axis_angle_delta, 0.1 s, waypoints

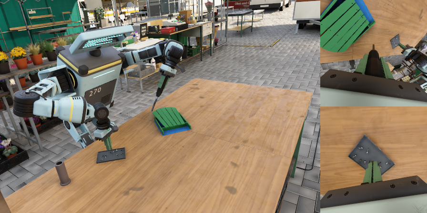R 434 -275 821, 1 2 -100, 19 -98 -2, 2. L 500 133 1023, -22 -47 -86, 6 -88 47, 33. Base. Camera 1285 -902 1484, -56 72 -41, 81 58 -9

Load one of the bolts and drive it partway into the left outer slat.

right position: 0.1 3.1 1.4; rotation: 0.60 -0.33 0.73 7.6; gripper: 0.0
left position: 0.0 0.0 0.1; rotation: 0.67 -0.63 -0.39 0.6; gripper: 0.0
base: 0.0 0.0 0.0
